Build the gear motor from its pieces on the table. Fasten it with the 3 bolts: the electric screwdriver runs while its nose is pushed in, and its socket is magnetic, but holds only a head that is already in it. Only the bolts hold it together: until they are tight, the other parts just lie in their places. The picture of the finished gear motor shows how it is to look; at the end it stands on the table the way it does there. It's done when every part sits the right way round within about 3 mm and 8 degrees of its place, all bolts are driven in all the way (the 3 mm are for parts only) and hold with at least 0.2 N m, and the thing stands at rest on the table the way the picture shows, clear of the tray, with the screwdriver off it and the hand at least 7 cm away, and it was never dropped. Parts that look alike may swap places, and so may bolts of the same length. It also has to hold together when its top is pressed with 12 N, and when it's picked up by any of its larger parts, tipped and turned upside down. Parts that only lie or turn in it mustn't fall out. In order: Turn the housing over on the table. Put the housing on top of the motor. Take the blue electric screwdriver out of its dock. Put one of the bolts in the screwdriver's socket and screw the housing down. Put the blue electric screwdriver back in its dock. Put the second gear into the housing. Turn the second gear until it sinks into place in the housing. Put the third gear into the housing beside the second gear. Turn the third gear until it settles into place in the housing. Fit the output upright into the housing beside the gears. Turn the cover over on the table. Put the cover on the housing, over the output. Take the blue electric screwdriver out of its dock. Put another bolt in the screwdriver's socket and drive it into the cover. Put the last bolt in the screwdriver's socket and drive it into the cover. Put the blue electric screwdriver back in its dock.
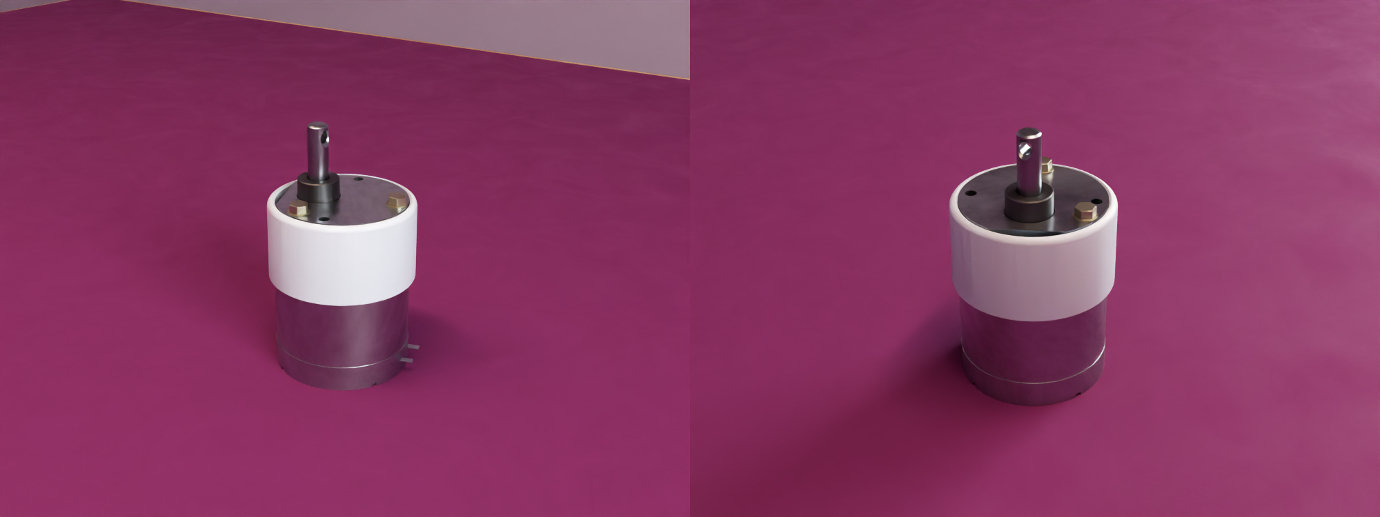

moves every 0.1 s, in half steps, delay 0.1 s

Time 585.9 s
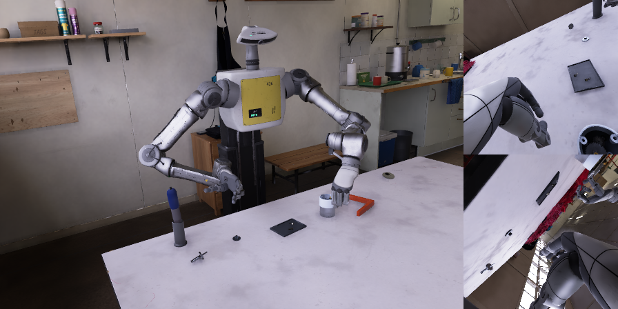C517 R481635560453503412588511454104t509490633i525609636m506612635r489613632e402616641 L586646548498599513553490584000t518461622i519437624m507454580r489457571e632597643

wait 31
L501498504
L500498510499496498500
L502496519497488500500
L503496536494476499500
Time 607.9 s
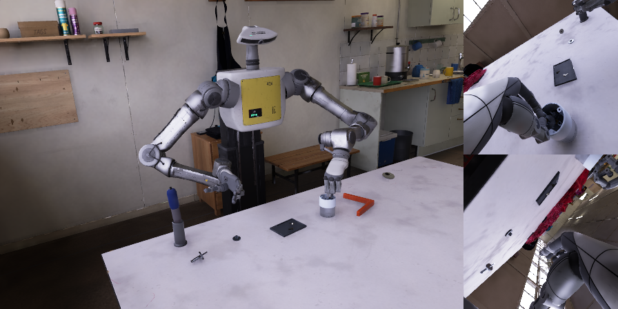C517 R481635560453503412588511454104t509490633i525609636m506612635r489613632e402616641 L586646570500600498555501583000t519455622i520443624m507452568r489453561e648602664

L498498501501538502500t501492497
L498498501501538502500
L498498501500540500500t501492496
L498498501500540500500t501492496
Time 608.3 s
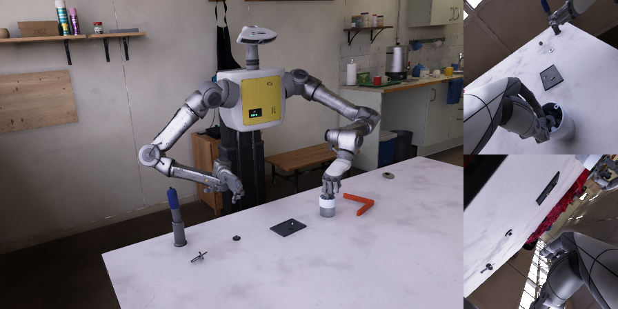C517 R481635560453503412588511454104t509490633i525609636m506612635r489613632e402616641 L586646570500600499576501565000t519455623i520443624m507452568r489453561e650595660

L500498503500538500500t501492496
L500498503501538502500
L500498503500540500500
L500498503500540500500
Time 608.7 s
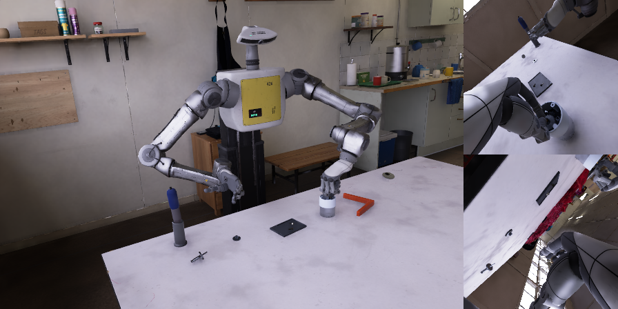C517 R481635560453503412588511454104t509490633i525609636m506612635r489613632e402616641 L586646570499600499591501541000t519455623i520443624m507452568r489453561e650590655

L500500503500536500500
L500500503500524500500
L501502504
hold
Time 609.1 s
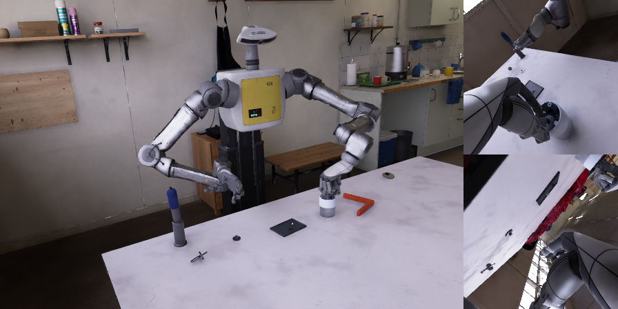C517 R481635560453503412588511454104t509490633i525609636m506612635r489613632e402616641 L586646570499600499598501520000t519455622i520443624m507452568r489453561e647587650

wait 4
Lt501494498i500505497
Lt500498499i500502499
Lt500501500i500499500
hold
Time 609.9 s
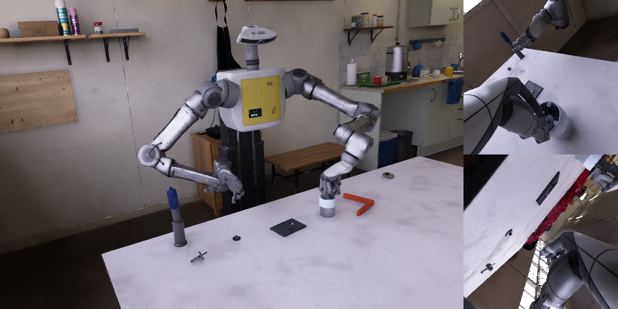C517 R481635560453503412588511454104t509490633i525609636m506612635r489613632e402616641 L586646570499600499598501520000t519456623i520443624m507452568r489453561e647587650

Lt500501500i500498500
Lt500502500
Lt499504500i500496500
Lt499504500i500495500
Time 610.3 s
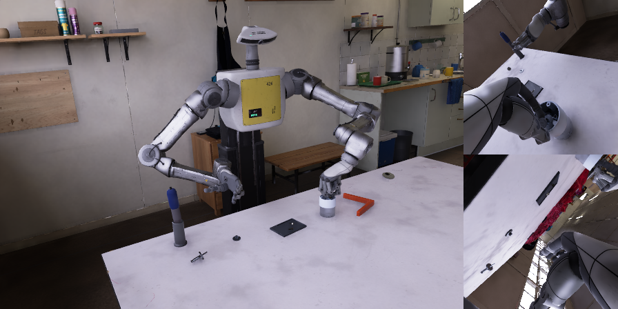C517 R481635560453503412588511454104t509490633i525609636m506612635r489613632e402616641 L586647570499600499598501520000t518457622i520441624m507452568r489453561e647588650

L501498502i500497500m500501502r500501502
Lt500502500i499499500m500501506r500502505
Lm500500506r500503507
L501492502m500500507r500502507
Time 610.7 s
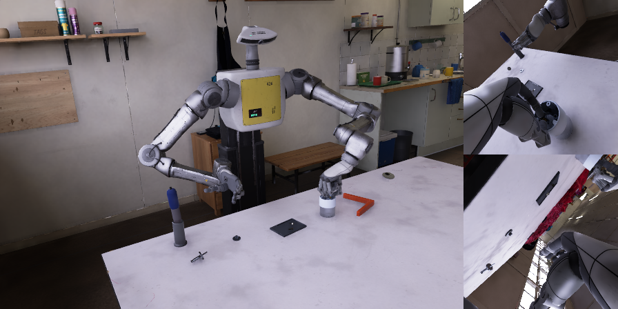C517 R481635560453503412588511454104t509490633i525609636m506612635r489613632e402616641 L586647570499600499598501520000t518461623i520437624m507453570r489455563e647588650

L501486502m499500506r500501505
L502478496m500501504r500500503
L504476489m500500502r500500502
L505480483m500500502
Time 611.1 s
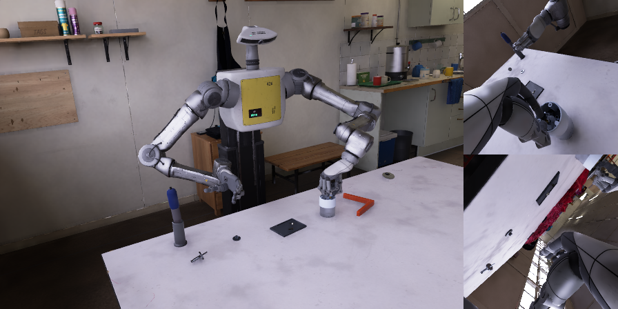C517 R481635560453503412588511454104t509490633i525609636m506612635r489613632e402616641 L586644569499600499598501520000t518461622i519437624m507453578r489457570e647587650

L503486485
L502490490
hold
hold
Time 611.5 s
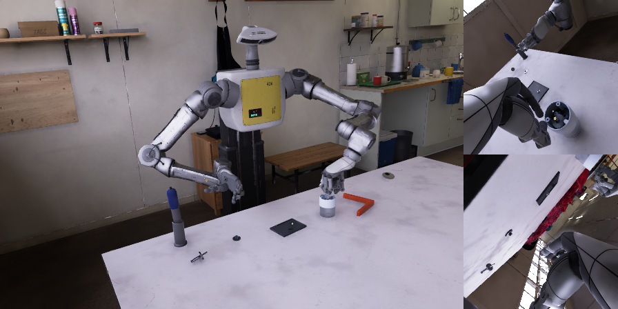C517 R481635560453503412588511454104t509490633i525609636m506612635r489613632e402616641 L587641566499600499598501520000t518461622i519437624m507453580r489457571e646585647

hold
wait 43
L498498501
L495496497502500499500
L487492490503498497500
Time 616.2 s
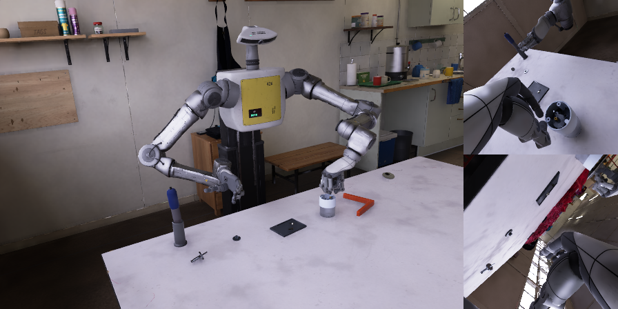C517 R481635560453503412588511454104t509490633i525609636m506612635r489613632e402616641 L587641566499600499598501520000t518461622i519437624m507453580r489457571e646585647

L474492480505494496500
L459494469506492495500
L450500460508492494500
L447508460509492492500
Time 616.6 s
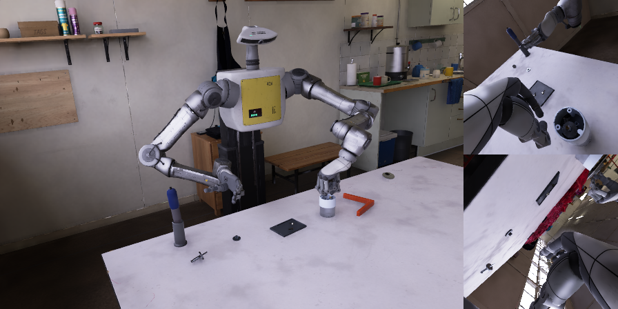C517 R481635560453503412588511454104t509490633i525609636m506612635r489613632e402616641 L581640560502600504597497524000t518461622i519437624m507453580r489457571e640583642

L455516467508492494500
L468522477506492495500
L483522488503494497500
L493516495500496497500
